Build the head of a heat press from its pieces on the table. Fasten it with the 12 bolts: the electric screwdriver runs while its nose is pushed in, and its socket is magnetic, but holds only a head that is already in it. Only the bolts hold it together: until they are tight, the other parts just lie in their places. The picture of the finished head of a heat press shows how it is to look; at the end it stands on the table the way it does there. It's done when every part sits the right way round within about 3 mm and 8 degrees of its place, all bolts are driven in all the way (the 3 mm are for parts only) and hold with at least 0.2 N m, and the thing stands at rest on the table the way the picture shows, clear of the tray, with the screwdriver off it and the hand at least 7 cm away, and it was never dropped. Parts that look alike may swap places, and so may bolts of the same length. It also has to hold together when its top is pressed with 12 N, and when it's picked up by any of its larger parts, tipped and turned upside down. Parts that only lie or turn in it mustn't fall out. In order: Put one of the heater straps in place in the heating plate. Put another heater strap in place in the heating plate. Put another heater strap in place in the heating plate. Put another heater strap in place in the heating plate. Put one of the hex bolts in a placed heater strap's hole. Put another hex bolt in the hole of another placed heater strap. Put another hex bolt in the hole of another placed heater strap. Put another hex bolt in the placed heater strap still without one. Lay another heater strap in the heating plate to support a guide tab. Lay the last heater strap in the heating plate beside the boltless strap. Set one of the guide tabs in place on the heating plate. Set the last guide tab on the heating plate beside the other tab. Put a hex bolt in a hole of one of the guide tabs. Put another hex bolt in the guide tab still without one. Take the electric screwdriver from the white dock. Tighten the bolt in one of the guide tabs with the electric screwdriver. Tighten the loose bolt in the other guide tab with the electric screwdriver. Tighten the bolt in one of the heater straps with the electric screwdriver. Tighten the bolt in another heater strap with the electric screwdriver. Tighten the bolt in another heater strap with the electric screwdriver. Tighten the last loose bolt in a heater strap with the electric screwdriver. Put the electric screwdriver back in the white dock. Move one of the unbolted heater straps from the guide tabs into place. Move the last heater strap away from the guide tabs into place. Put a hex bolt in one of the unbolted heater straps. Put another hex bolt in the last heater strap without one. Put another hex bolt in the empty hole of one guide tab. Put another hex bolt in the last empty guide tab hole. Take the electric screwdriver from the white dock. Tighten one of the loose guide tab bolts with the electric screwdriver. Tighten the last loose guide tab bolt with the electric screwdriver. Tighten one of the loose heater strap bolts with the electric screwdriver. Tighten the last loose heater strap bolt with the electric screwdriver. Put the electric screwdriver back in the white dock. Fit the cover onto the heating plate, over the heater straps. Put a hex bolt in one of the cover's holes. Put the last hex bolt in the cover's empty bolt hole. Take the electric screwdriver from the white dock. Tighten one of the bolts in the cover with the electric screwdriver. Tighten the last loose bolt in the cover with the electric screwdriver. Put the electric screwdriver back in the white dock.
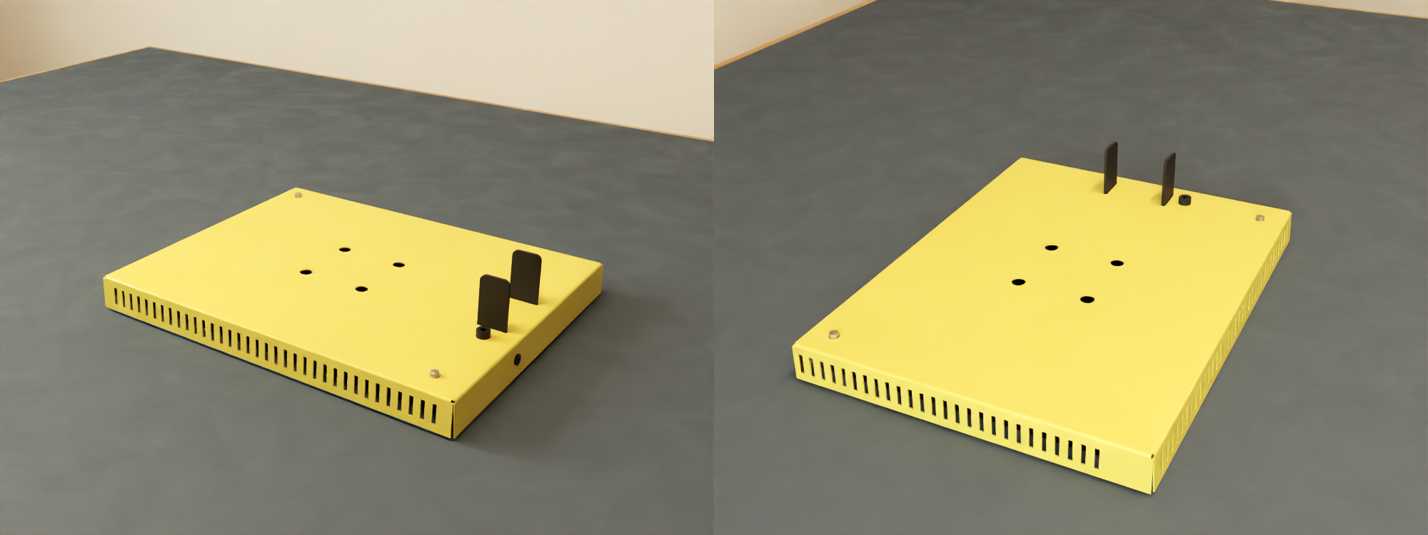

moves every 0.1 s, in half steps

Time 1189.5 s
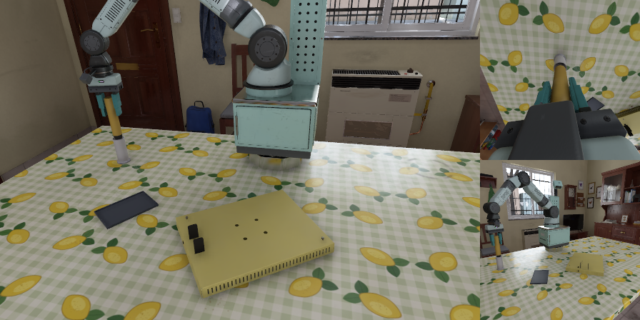C528 R391585508500600500600500501031e454474516

R500500500500500500464
hold
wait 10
R498496501
R500490500
R500478500
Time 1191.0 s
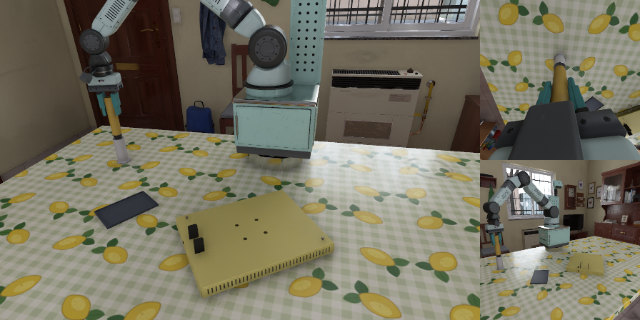C528 R391584508500600500600500501031e454474516

R500466500
R500452500e518480507
R500444500
R500440500
R499440498
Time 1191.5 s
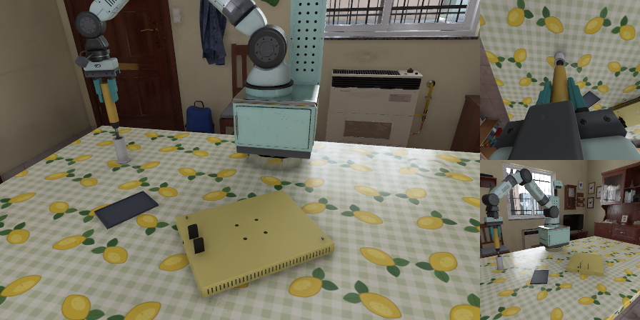C528 R391571508500600500600500501031e459469517

R500438500
R502436499
R501438493500498500500
R501446482500496500500
R504460463500490500500
